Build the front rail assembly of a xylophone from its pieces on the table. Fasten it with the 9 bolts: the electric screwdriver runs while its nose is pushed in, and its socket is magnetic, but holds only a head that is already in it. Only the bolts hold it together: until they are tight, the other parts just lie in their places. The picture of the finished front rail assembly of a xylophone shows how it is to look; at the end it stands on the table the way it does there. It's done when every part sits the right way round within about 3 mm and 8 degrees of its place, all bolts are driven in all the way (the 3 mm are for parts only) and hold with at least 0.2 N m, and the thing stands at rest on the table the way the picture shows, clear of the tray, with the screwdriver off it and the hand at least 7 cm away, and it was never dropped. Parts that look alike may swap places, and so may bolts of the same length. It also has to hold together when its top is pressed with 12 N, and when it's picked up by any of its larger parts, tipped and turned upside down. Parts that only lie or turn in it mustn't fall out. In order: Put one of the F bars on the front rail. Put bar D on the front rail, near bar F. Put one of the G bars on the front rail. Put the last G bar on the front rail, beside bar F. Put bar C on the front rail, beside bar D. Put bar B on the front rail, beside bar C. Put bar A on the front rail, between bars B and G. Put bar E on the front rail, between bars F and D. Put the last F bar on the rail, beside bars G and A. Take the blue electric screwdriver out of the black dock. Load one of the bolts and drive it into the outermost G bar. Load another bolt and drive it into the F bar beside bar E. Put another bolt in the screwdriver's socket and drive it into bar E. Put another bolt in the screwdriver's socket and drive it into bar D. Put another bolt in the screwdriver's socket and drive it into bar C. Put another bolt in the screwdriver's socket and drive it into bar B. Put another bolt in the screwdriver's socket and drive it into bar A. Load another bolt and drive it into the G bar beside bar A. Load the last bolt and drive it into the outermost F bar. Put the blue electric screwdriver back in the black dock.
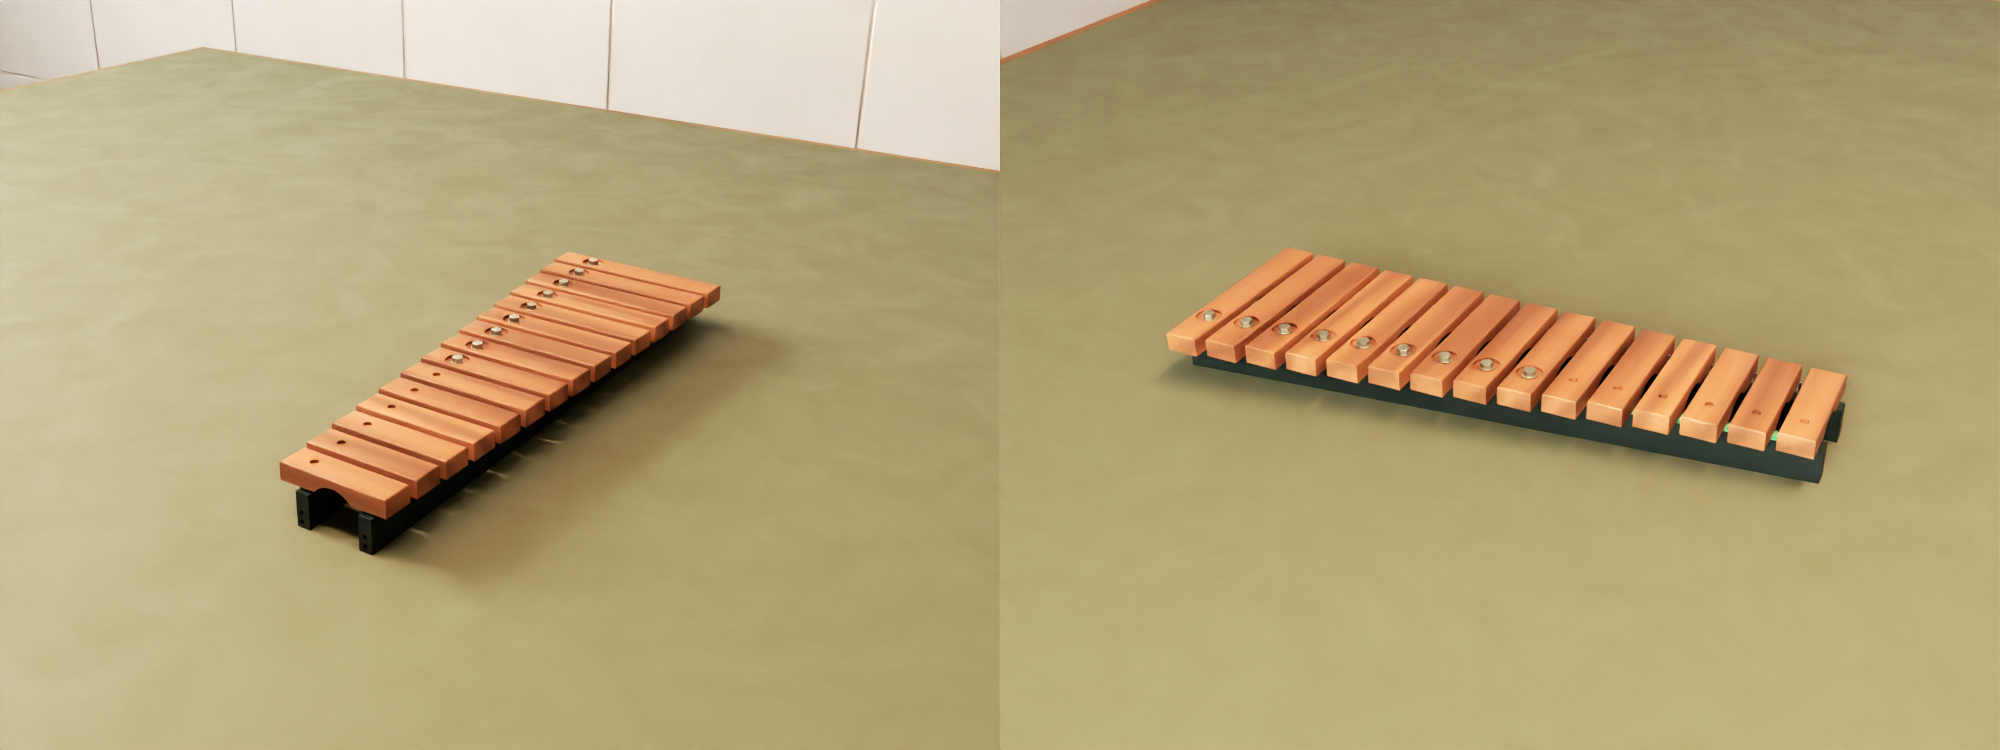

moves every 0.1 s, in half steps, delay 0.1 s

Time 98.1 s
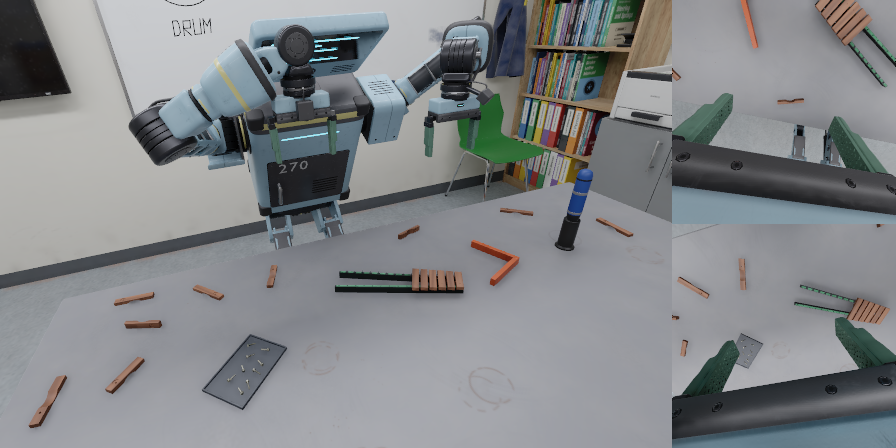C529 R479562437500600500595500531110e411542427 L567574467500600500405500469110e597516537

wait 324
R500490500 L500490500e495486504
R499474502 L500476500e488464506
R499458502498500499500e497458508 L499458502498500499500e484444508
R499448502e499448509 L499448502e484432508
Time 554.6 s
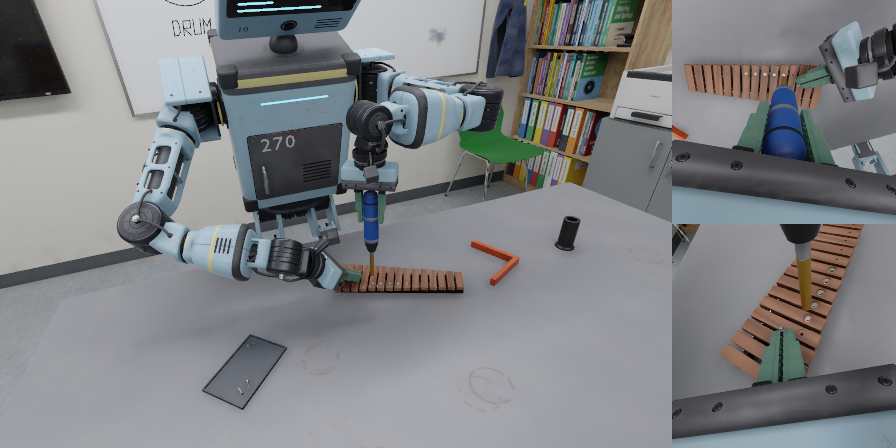C529 R504637427571559539548500412002e390590420 L513593422500600501404500529034e578544461

R482470484509500484500 L485446497
R474462474516498472500 L476454492
R472462467521498461500 L468466487
R472464467522500456500 L458474482
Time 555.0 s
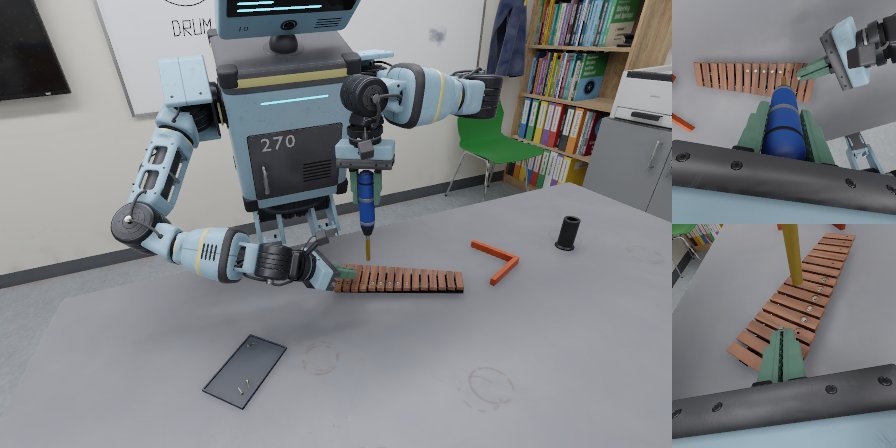C529 R500630422579544544548501412002e384594425 L509582421500600501404500529034e574538457

R478468472520502458500 L454476479
R492480484517500470500 L458482482
R504490495510500483500 L468486487
R512498504 L479490492
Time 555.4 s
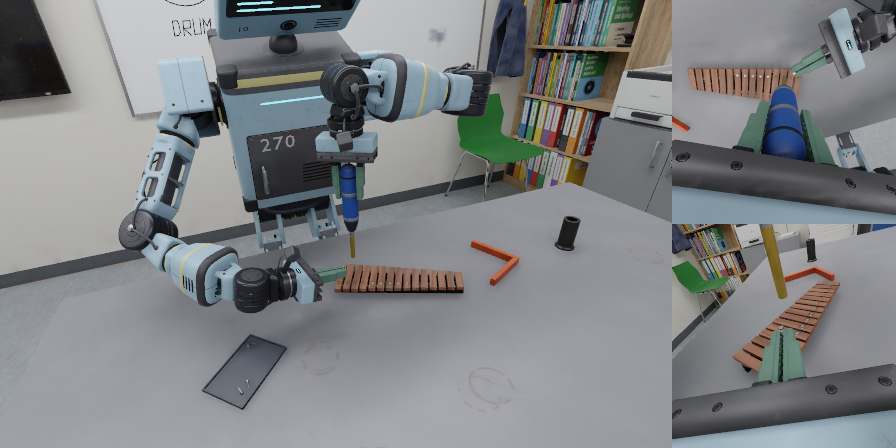C529 R496624417587516547548500412002e385600431 L499578417500600501404500529034e566536452

R509502504 L486492495
R505502504
hold
hold
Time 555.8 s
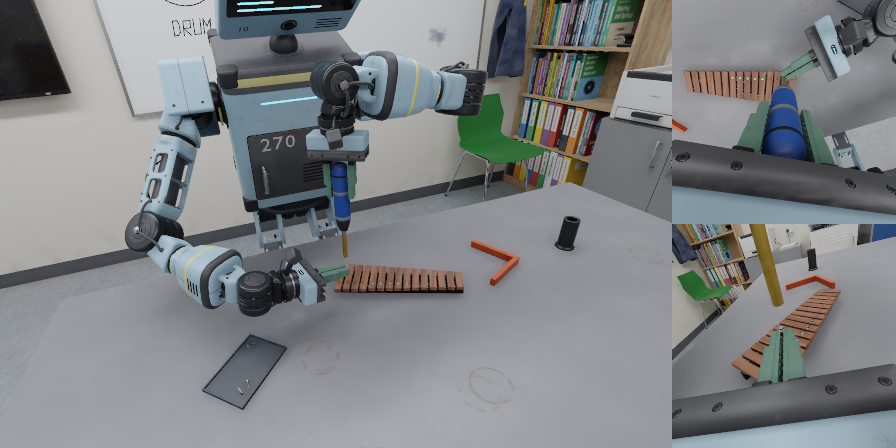C529 R498624418587514547548500412002e385601432 L497576416500600500404500529034e564536451

hold
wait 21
L499502502
L500506503
L501512506
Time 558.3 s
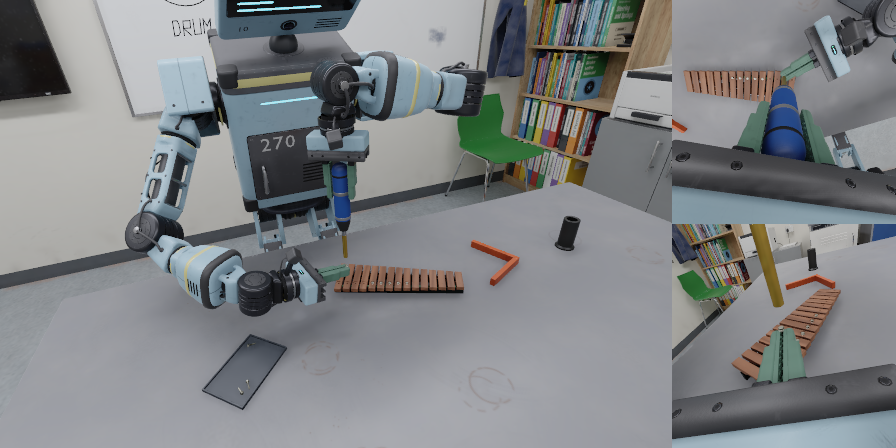C529 R498624418587514547548500412002e385601432 L497577416500600501404500529034e564536451

L501518506
L501520506
L500518503e506504502
L500512503
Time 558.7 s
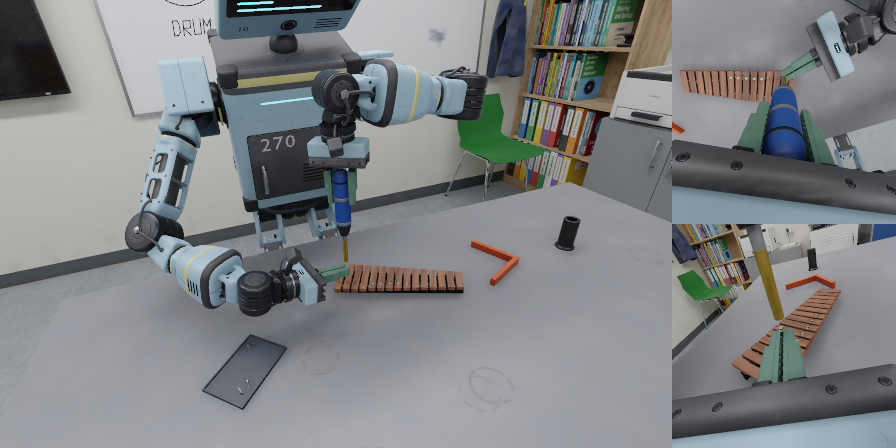C529 R498624418587514547548500412002e385601432 L497581417500600500404500529034e565538451

L502506501
L500500500
hold
L498500499
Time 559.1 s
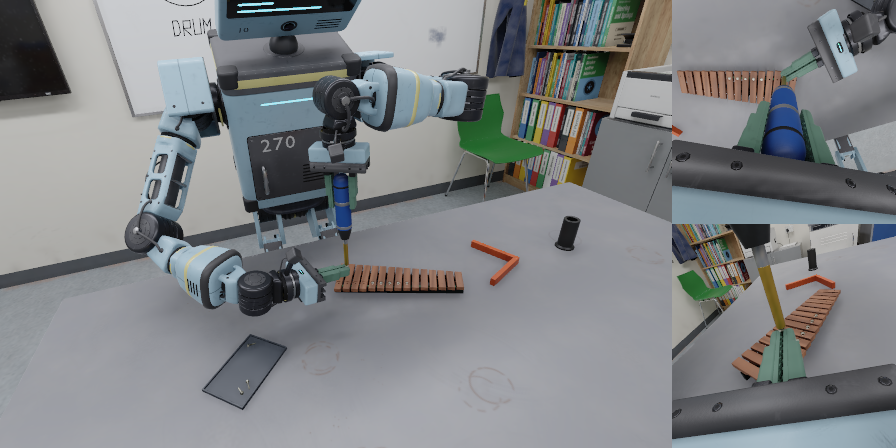C529 R498624418587514547548500412002e385601431 L497583417500600500404500529034e566539451

L500502500
hold
L500500503
hold
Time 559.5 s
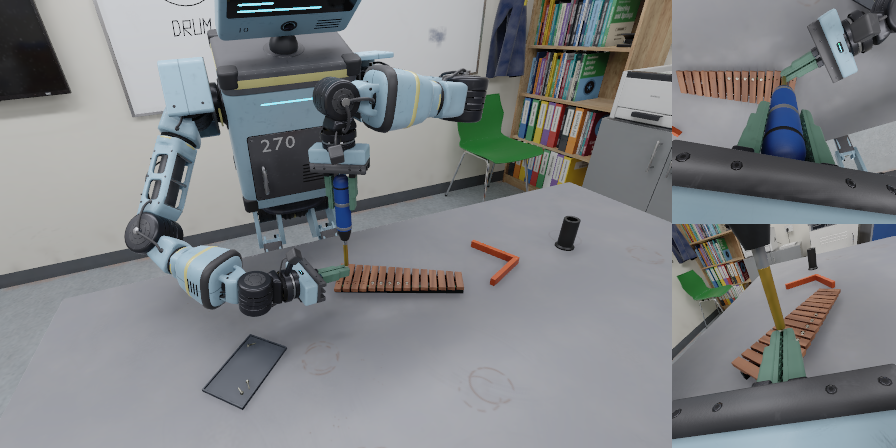C529 R498624418587515547548500412002e385601432 L497583417500600501404500529034e566539451

L499500502
L497500500
L497500498
hold
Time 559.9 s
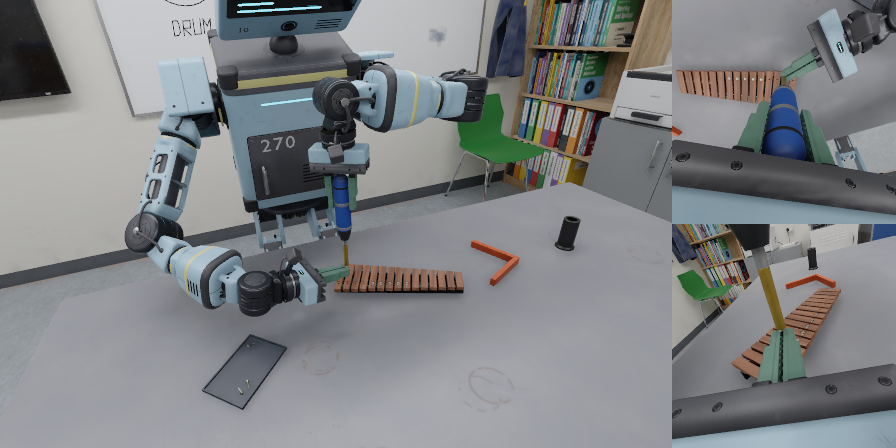C529 R498624418587515547548500412002e385601431 L497584417501600500404500529034e565539451

L500498497
L501498498
L503500500
L504500501
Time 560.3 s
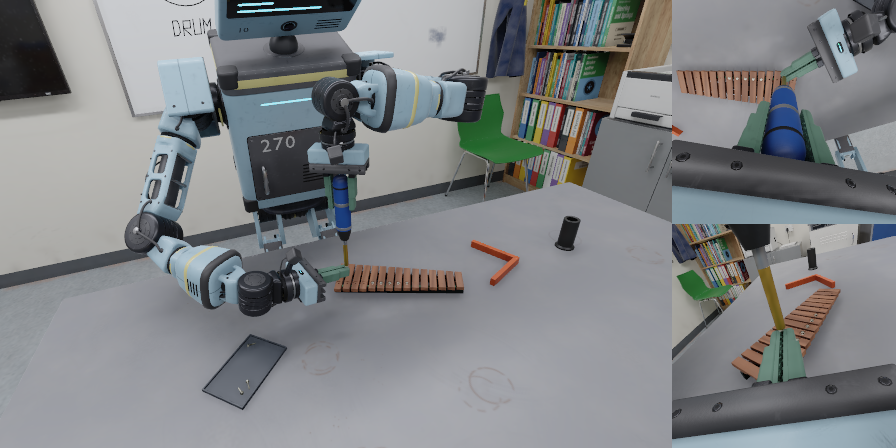C529 R498624418587515547548500412002e385601431 L497583417500600501404500529034e565539451

hold
hold
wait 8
L500500500
L497506500
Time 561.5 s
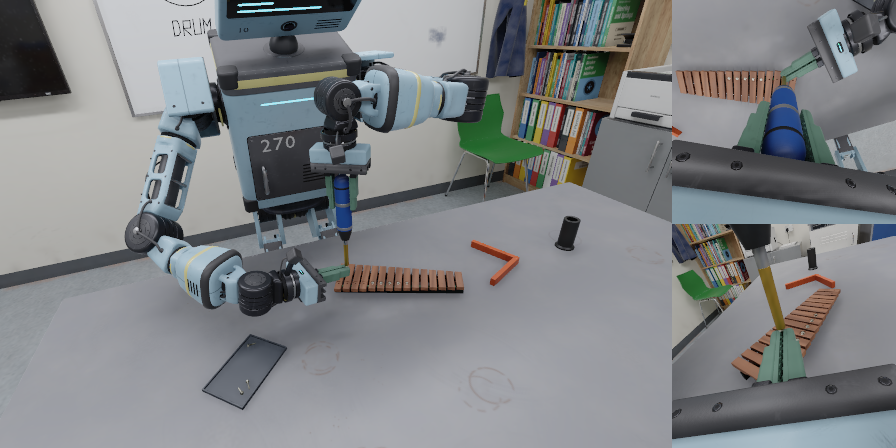C529 R498624418587515547548500412002e385601431 L498583417500600501404499529034e566539452

L497510500
L497510500
L498508499
hold
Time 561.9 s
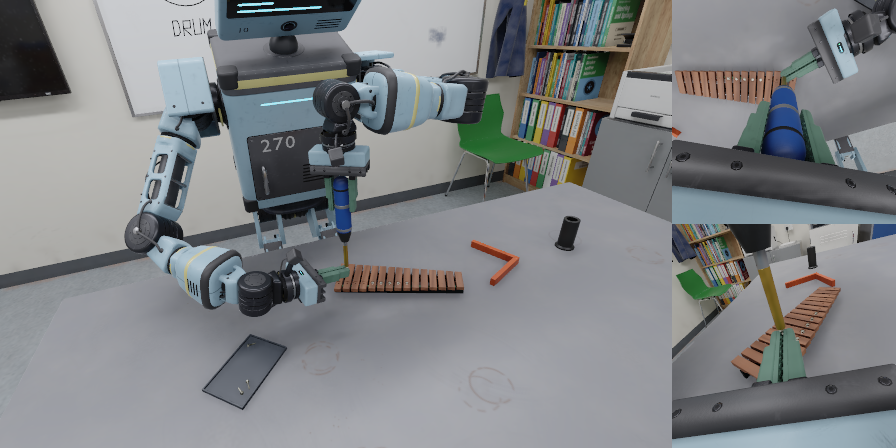C529 R498625418587515547548500412002e385601431 L497585417500600501404500529034e565540451

hold
L499500502
L499496502
L499494502
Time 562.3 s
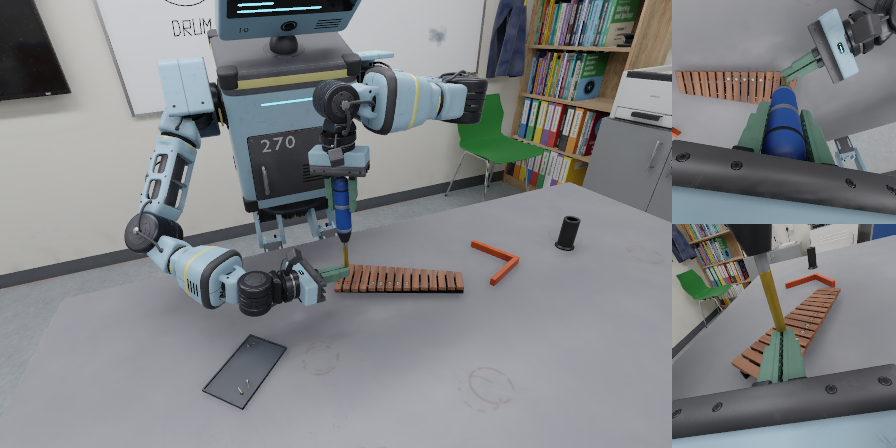C529 R498624418587515547548500412002e385601431 L497584417500600501404500529033e565539451

L500496500
R500500500501500498500
hold
hold
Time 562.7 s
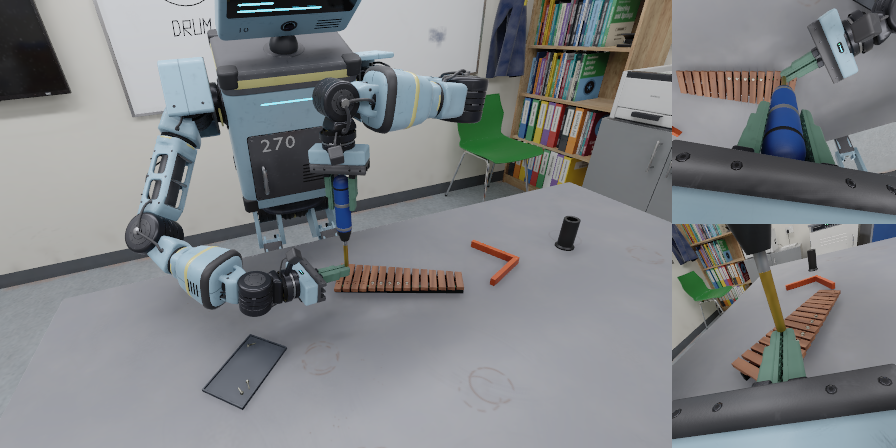C529 R498624418587514547548500412002e386601432 L497584417500600501404500529033e565539451

hold
hold
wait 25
R500500500500500500514
R500500500500500500513
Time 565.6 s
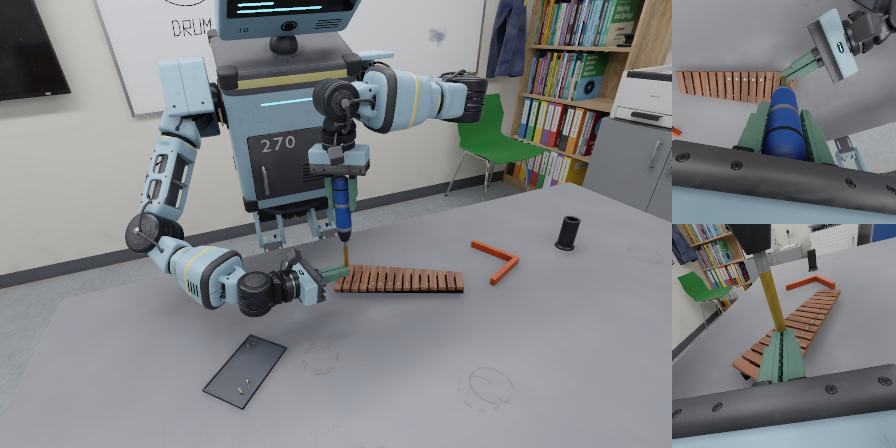C529 R498624418587514547548500412008e385601432 L497584417500600501404500529033e565539451

hold
hold
R498500499
R494500498
R485498494497500500500
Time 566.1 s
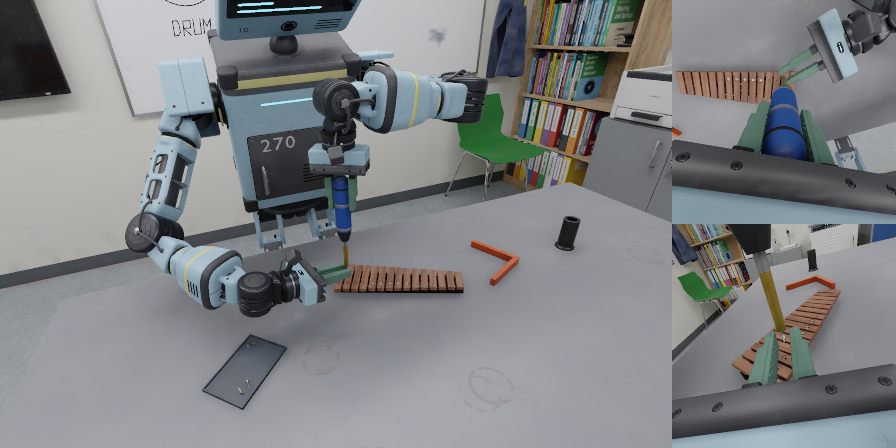C529 R497624418587514547548500412015e385601432 L497584417500600501404500529033e565539451

R474496488493498500500 L502498501
R467496481483496500500e478480489 L506500505
R464498479467492498500 L514506508
R464498479451486496500 L523512512
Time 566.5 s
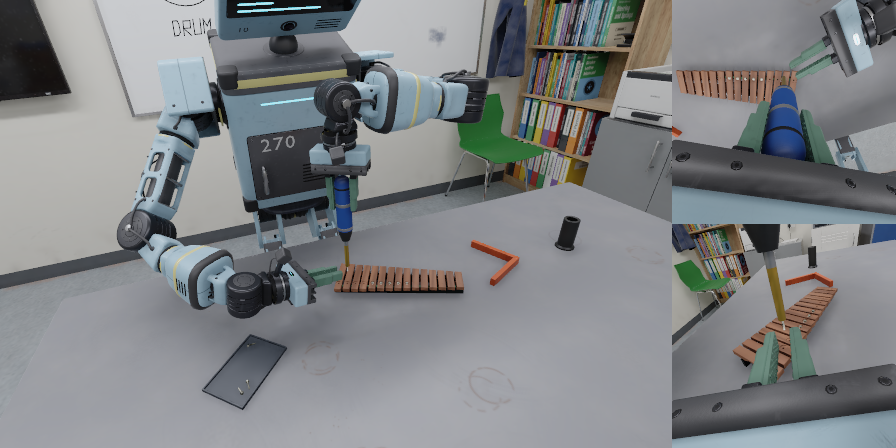C529 R491623414586520548550488414015e381598430 L499585418500600500404500529033e567540452

R462502477434480496500 L532516518
R462500475424476497500 L533518519
R464502479424474497500 L530524517
R464502479428470497500e478466482 L523526512
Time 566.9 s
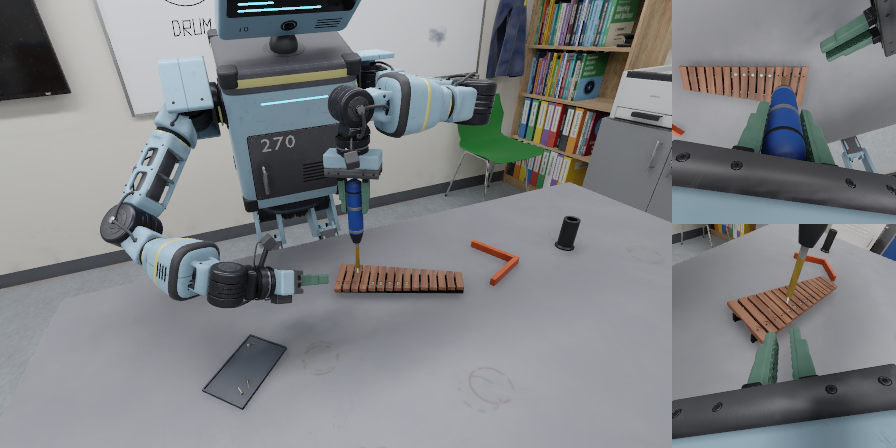C529 R483624409579542545561446442015e375592427 L505589422500600500404500529033e573543457

R464504479430464498500 L515524506
R463504476430458501500 L505520504
R462506475432452502500 L502514501
R459506475433448504500 L500508500
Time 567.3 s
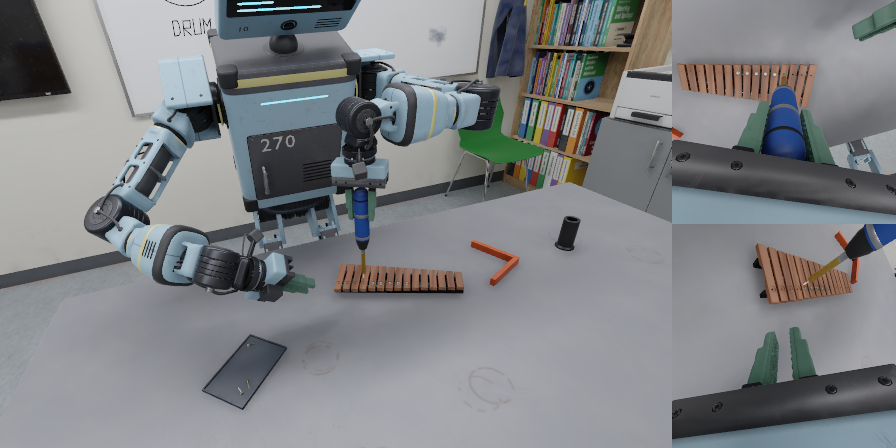C529 R474625404566564539570429498015e372585423 L507594422500600500404500529033e575545458

R460508476438448504500
R463506476442444505503
R460504474443438508500e497468480
R459506475446436510494
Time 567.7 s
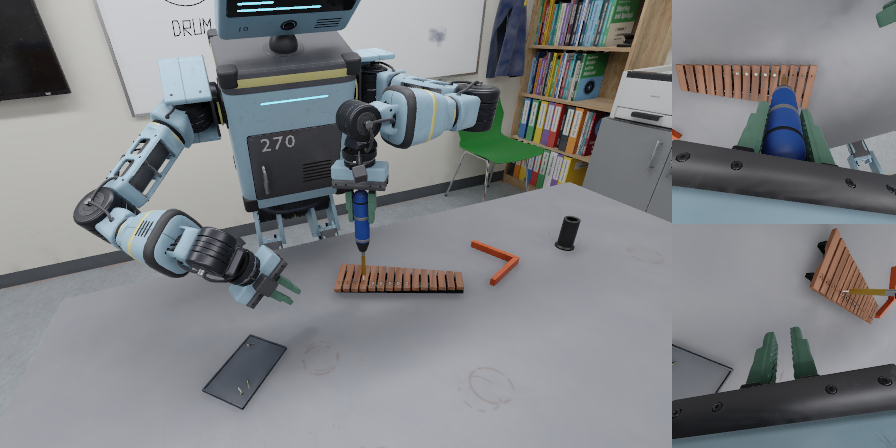C529 R466627398549582530560444557018e371579419 L507595422500600500404500529033e575546458

R460508476450436511500
R463510476453434513500
R463512476459434515500
R463514476464430519500
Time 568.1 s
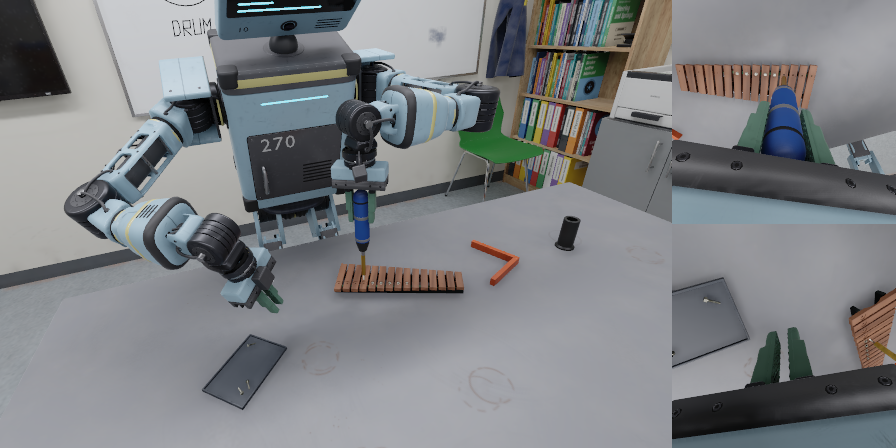C529 R457629393529594518525475594011e372574416 L507595422500600500404500529033e575546458

R460518476466426520500e511478485
R462522477470428521503
R466524478476436522500
R475528484483446520495
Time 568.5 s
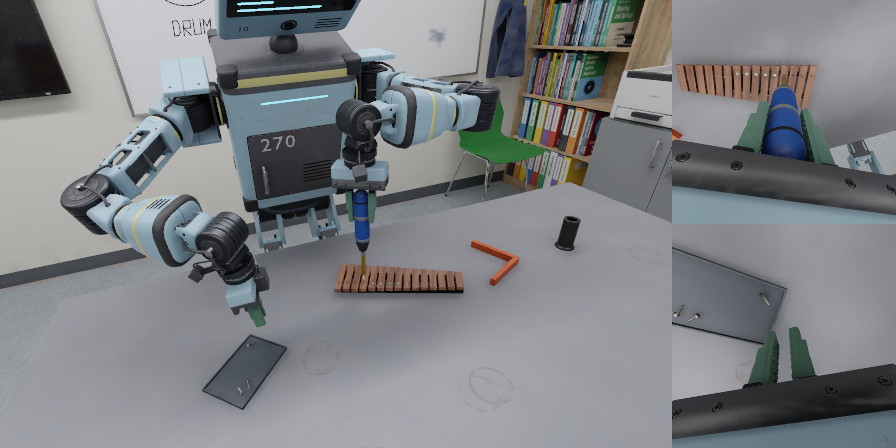C529 R449633387507600506475496597014e374571414 L507595422500600500404500529033e575546458

R481530489488460513500
R487530493491476509500
R495524496496490505500
R498514499
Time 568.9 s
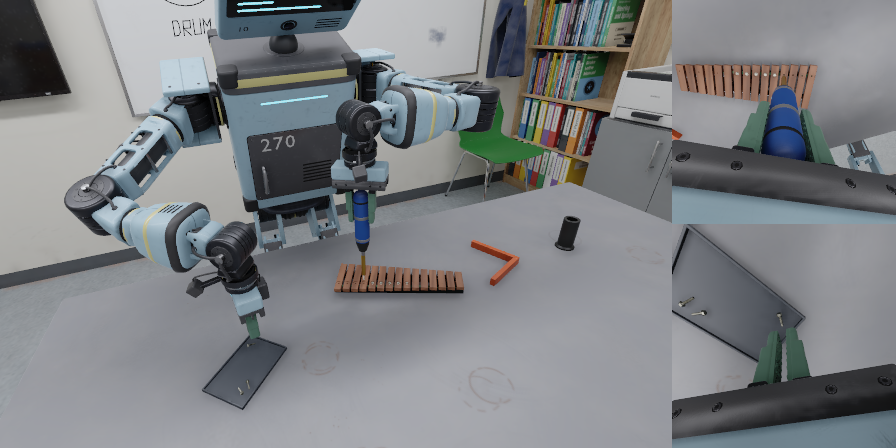C529 R446639385499600500456499590007e376572414 L507595422500600501404500529033e575546458

R500506500500500500500
R500502500
hold
hold
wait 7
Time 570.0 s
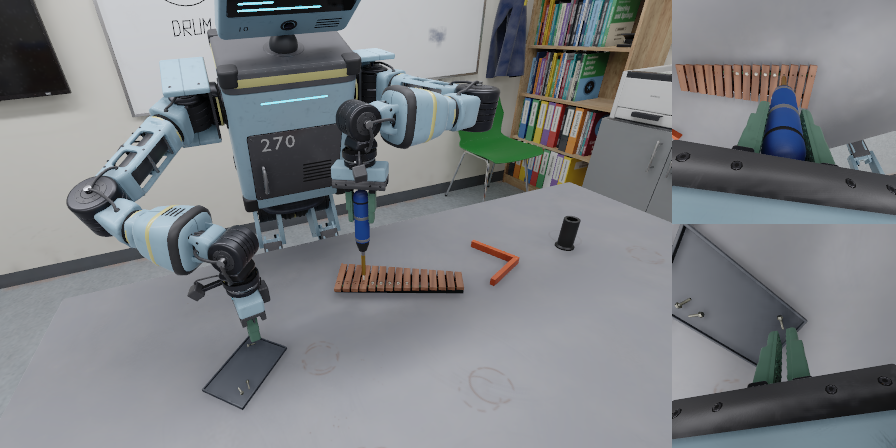C529 R447640385499600500456499590007e376572414 L507595422500600501404500529033e575546458

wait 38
R500500500501500496500 L500500500
R498500499503500492500 L500504500
R498502499508500486500 L497510500
R498504499511500478500 L497510500
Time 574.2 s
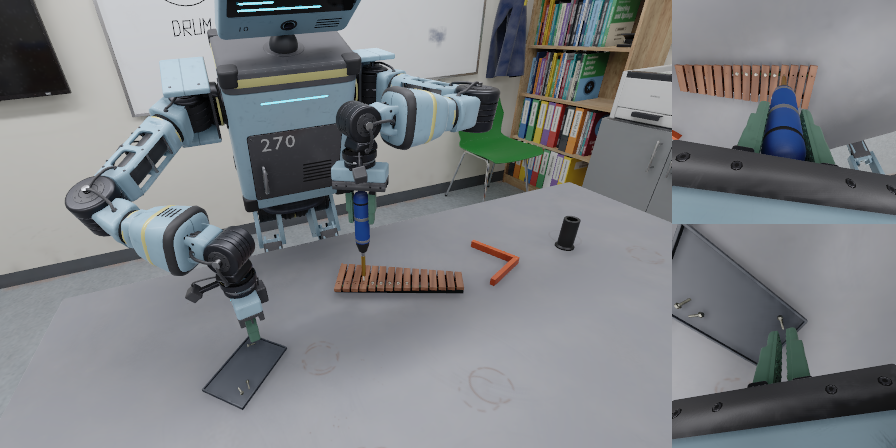C529 R447640385505600503455500590007e374573415 L507596422500600501404500529033e575547458

R496506499513500475500 L500508500
R497504498513500472500 L500504500
R498506499509500477500 L501502498
R500508500507500483500
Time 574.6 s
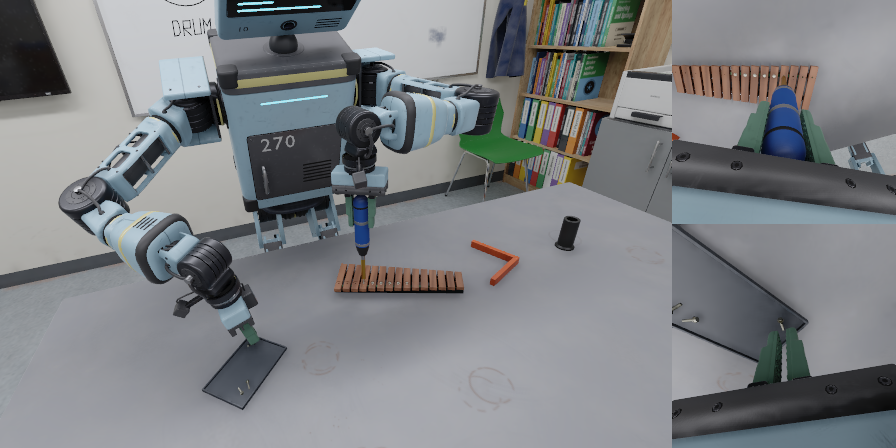C529 R446642385523596512455500590007e368574418 L507598422500600501404500529033e575547458

R500510500504500491500
R498510499 L502498501
R500508500 L500498503
R502506501 L499498504
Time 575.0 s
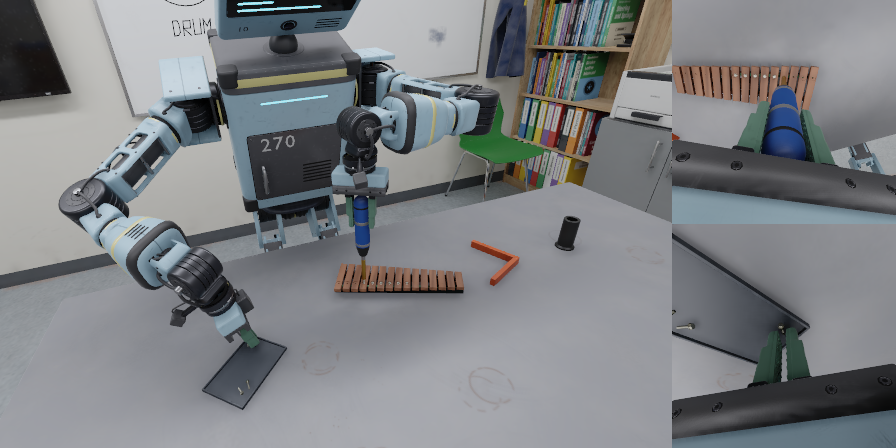C529 R446644385527595514455500590007e368575419 L507598422500600500404500529033e575548459

R500504500 L496498502
R500502500500500500503 L496498499
R500500500500500500503 L498498496
R500500500500500500496
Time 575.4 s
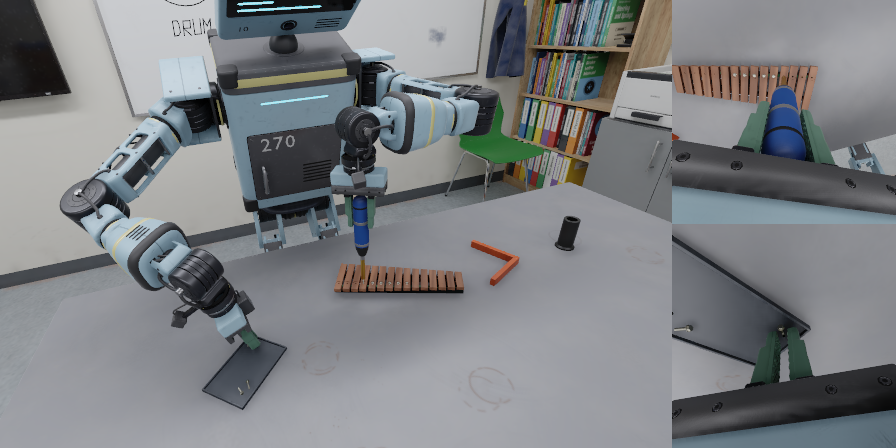C529 R446644385527595514455500589010e368575419 L507598422500600501404500529033e575548458

L503498500
L503500502
R497500500
R496500499 L499500502
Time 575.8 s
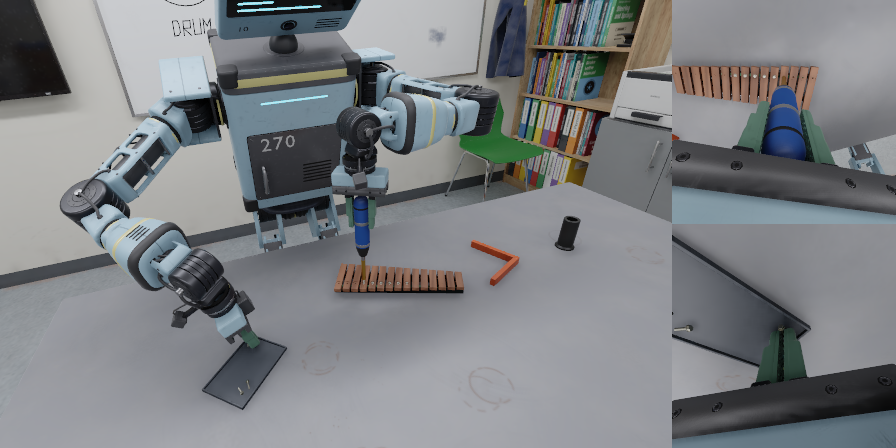C529 R446644385527595514455500589003e368575419 L507598422500600500404500529033e575548459

R495500496496500509500e503490492
R497502498490500520500
R497502500485500531500
R497502500483500537500
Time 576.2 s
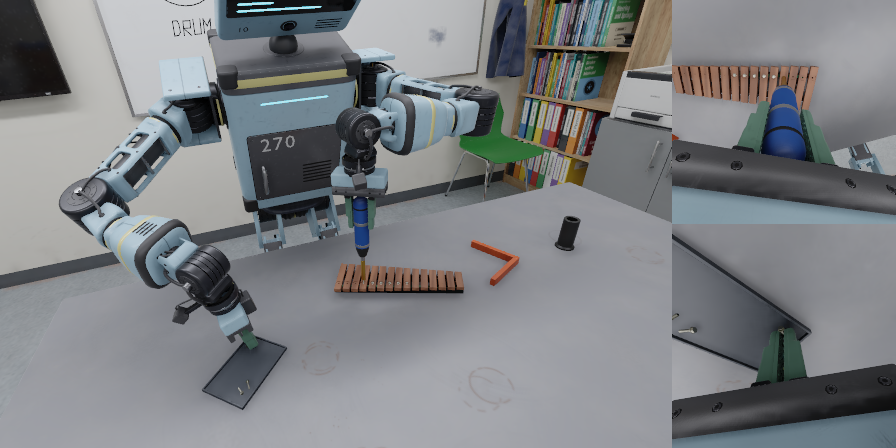C529 R445645384514599507455500590003e371574417 L507599422500600501404500529033e575548458

R498502499486500529500
R501504498491500516500
L500498500
R502500501499500502495
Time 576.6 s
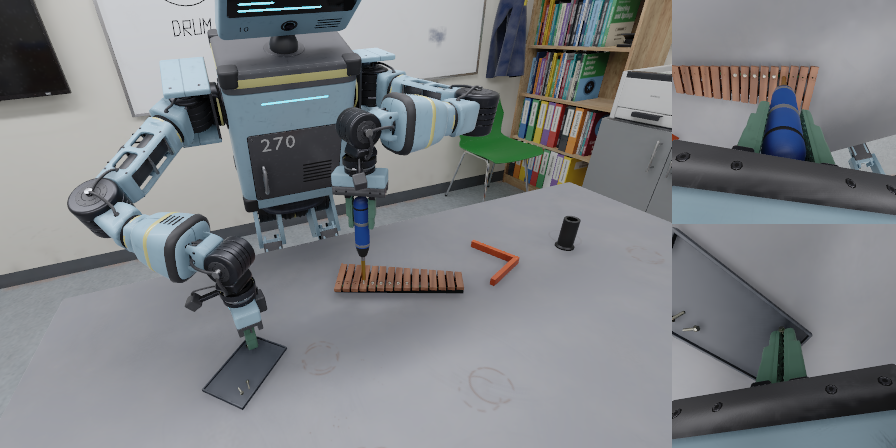C529 R445645384500600500456500590003e375574415 L507599422500600501404500529033e575548458

hold
R500500500
hold
hold
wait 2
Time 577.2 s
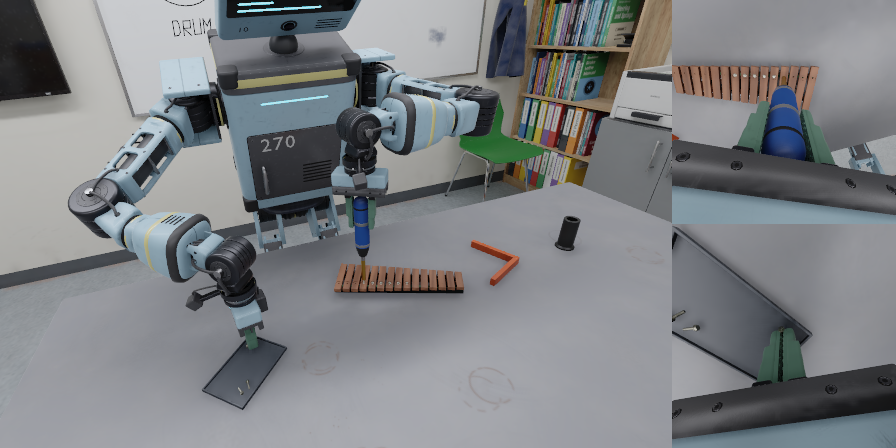C529 R445645384500600500456500590002e376574414 L507599422500600501404500529033e575548458

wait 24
R500498500 L500498500
R499490502
R502482504500494497500 L500500500
R510472510497482493500
R522466518495468489500 L500502500
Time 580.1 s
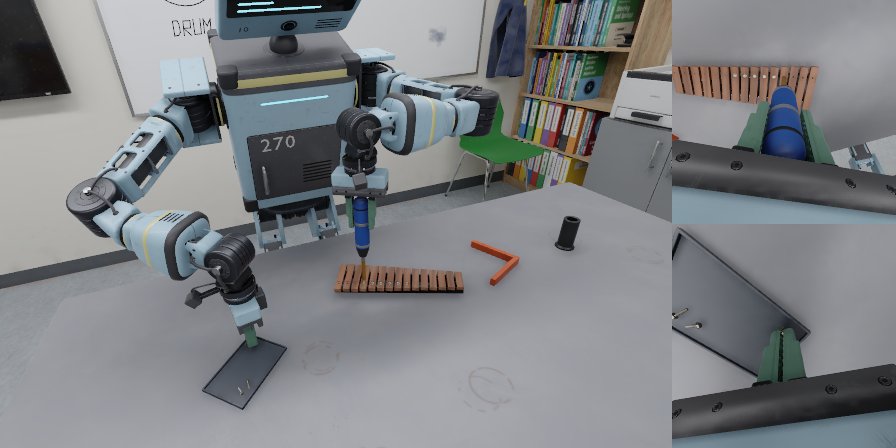C529 R445642385501600499452501588002e374572414 L507599422500600501404500529033e575548458

R530464527492452484500 L502502501
R537466534488438479500 L502502501
R545470540483428475500e476488505 L499502502
R550476546479422475500 L497502500e498494499
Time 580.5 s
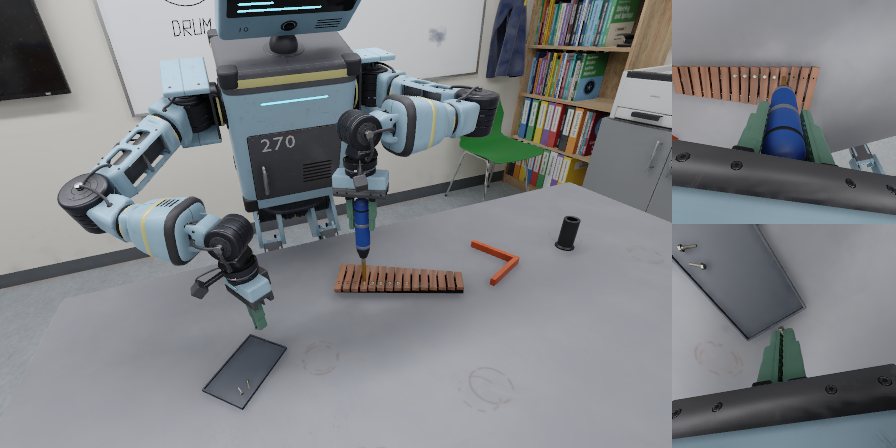C529 R452635391516599495423515562002e370570415 L508600422500600500404500529033e575549459

R552482550473420476500
R554488551469420475500 L498498499
R556494553463422476500 L501500498
R556496553459424478500
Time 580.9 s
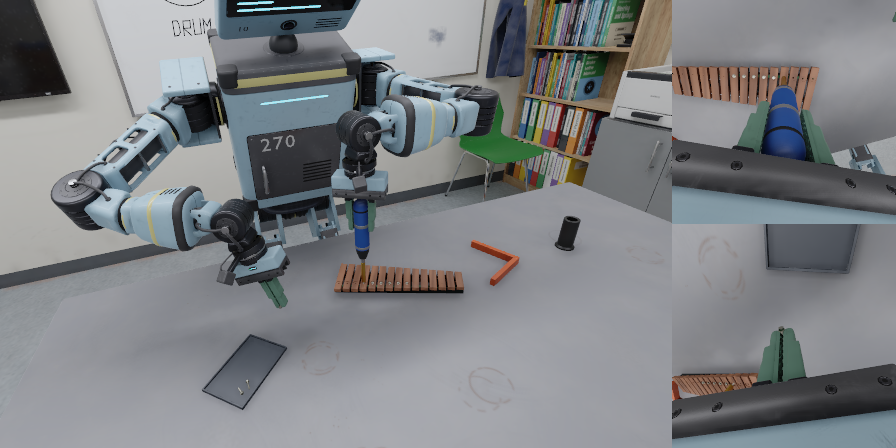C529 R464631402538592491408538503002e367571417 L507600422500600501404500529033e575548458

R556496553454426479500 L503500500
R556494553451430479500 L503500502
R551492552450434481500
R551488549447440481500 L500500503
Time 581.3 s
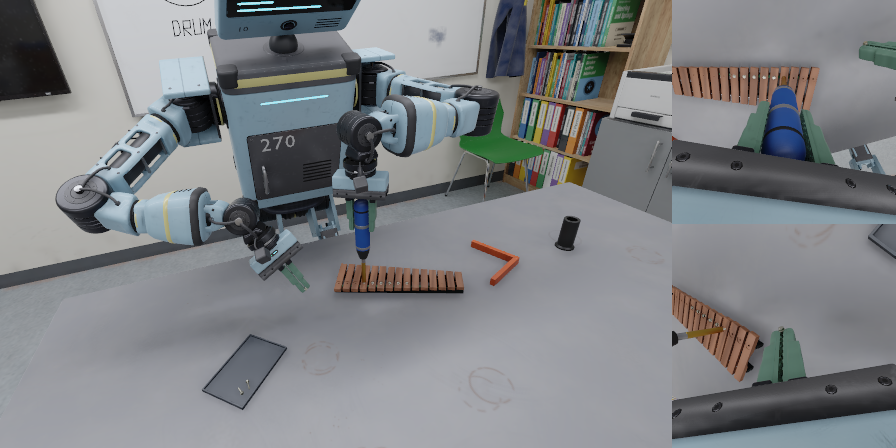C529 R476630414558580487430541442002e368574418 L508600422500600500404500529033e576548459

R551486549441442482500 L498500503
R550488546442446485500 L496502502
R551494539449456485500 L496502499
R547504527461468489500 L498500496
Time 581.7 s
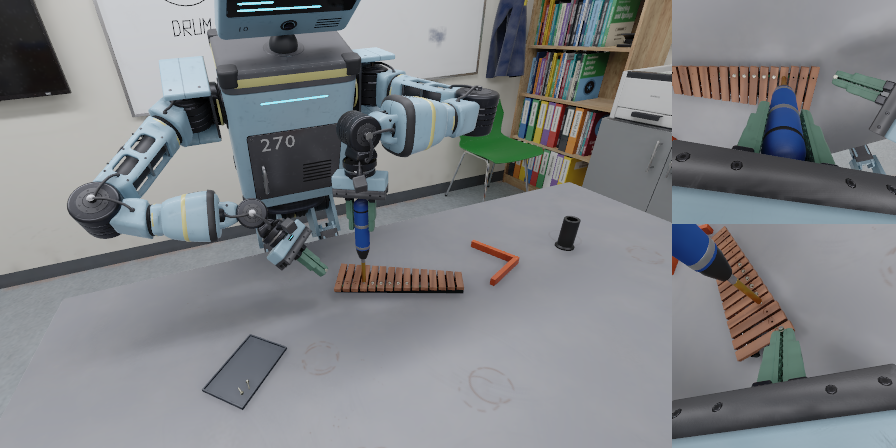C529 R487628424574566484466515407002e373579419 L507600423501600500404501529033e575548458

R543518512476480492500 L501500496
R539528501488490496500 L502502497
R532532496 L503502500
R524530495
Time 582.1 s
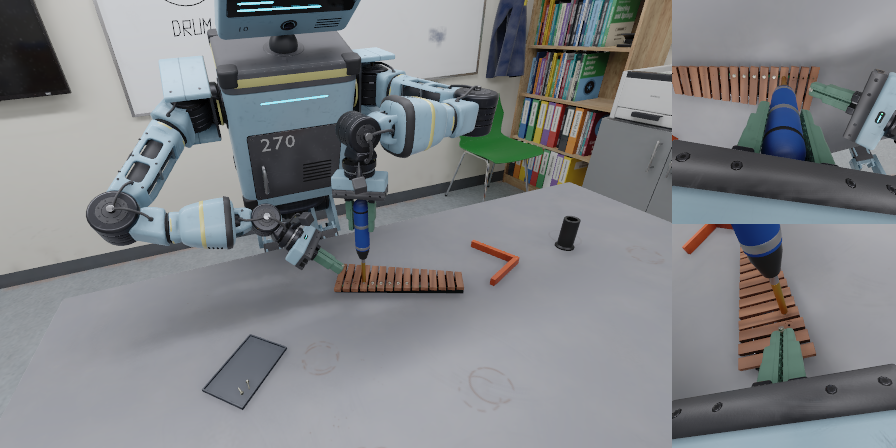C529 R496632426579559484480500402002e380584419 L507600422500600501404500529033e575548458

R514524495 L502500501
R507516497 L499500502
R503512500
R500508500
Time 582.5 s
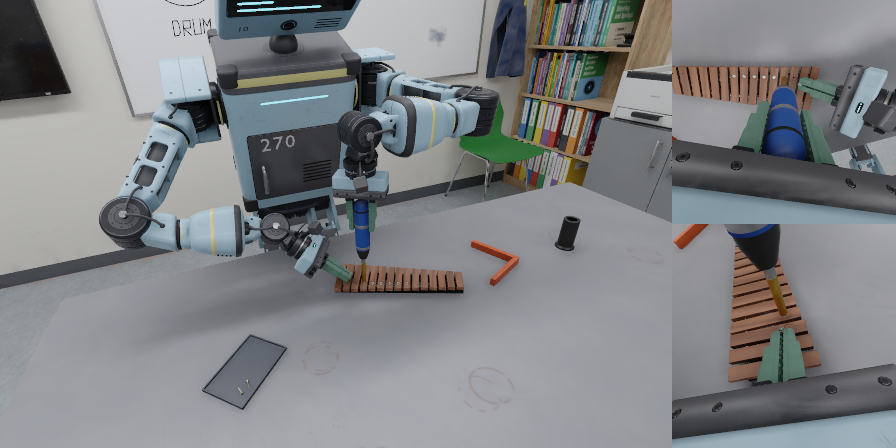C529 R499637426579559484480500402002e382587420 L507600423500600501404500529033e575548459

R500508500
hold
hold
hold
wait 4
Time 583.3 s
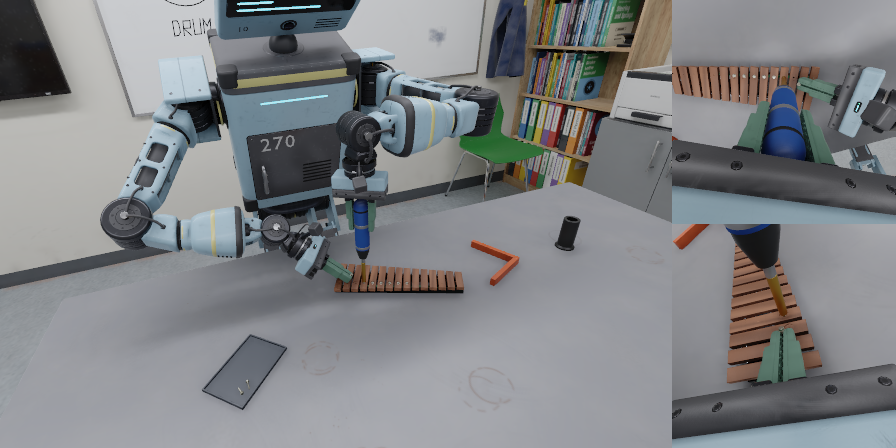C529 R499637426580558483480500402002e382587420 L507600423500600500404500529033e575548459

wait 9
L500502500
L500506500
L500510500
L501512498
L501512498
L500512500
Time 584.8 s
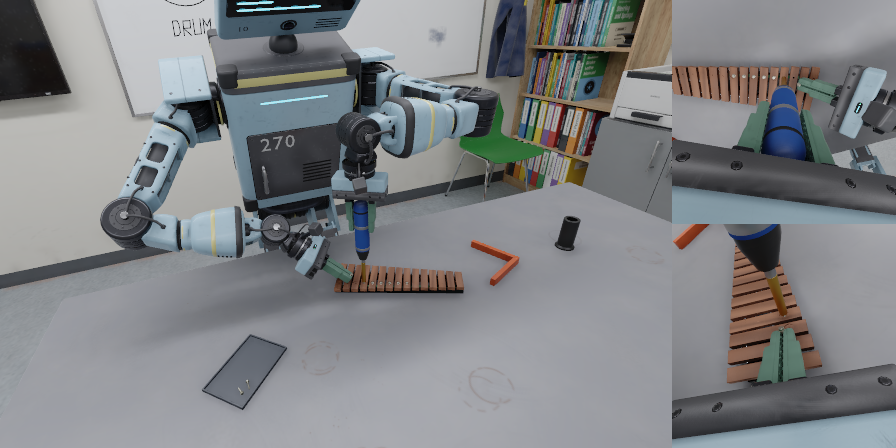C529 R499637426580558483480500402002e382587420 L507601423500600501404500529033e575549459

hold
hold
hold
hold
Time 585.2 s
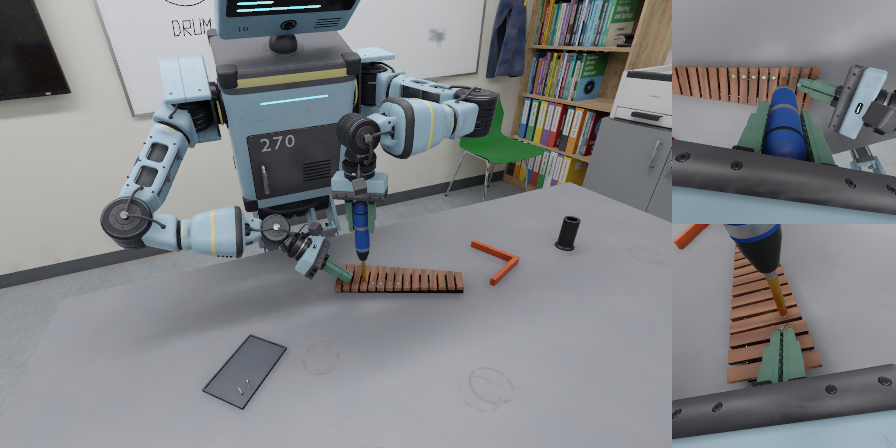C529 R499637426580558483480500402002e382587420 L507601423501600500404500529033e575549459

hold
hold
L500512500
hold
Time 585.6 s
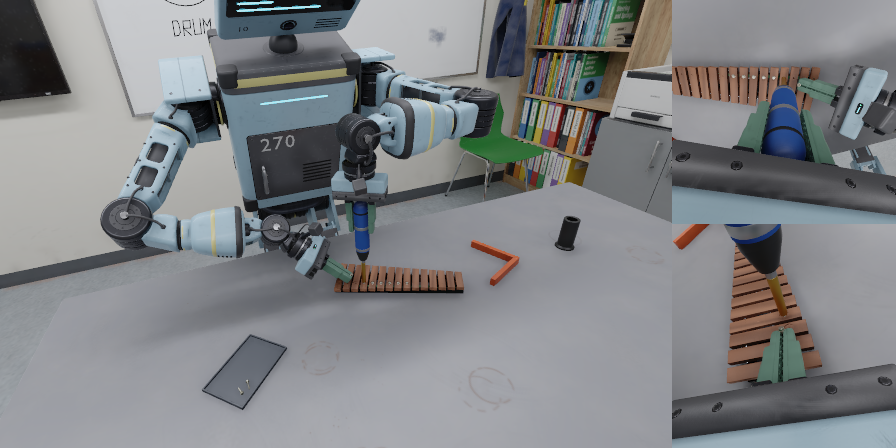C529 R499637426580558483479500402002e382587420 L507602423501600500404500529033e575549459

hold
L501512498
hold
hold
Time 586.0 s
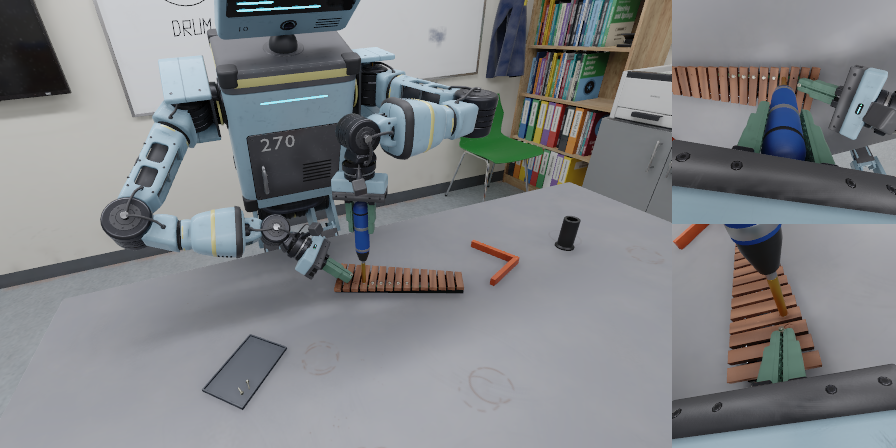C529 R499637426580558483479500402002e382587420 L507602423501600501404500529033e575549459

hold
hold
hold
hold
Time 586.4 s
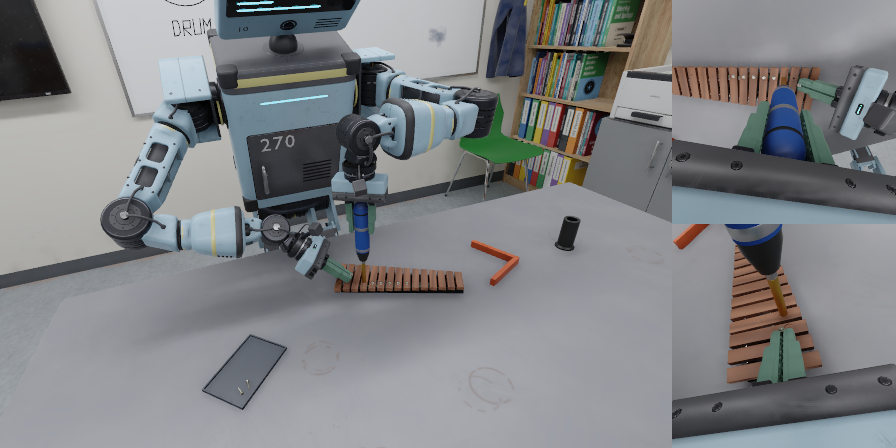C529 R499637426580558483479500402002e382587420 L507602422501600501404500529033e575549459

hold
L500510500
hold
L500510500
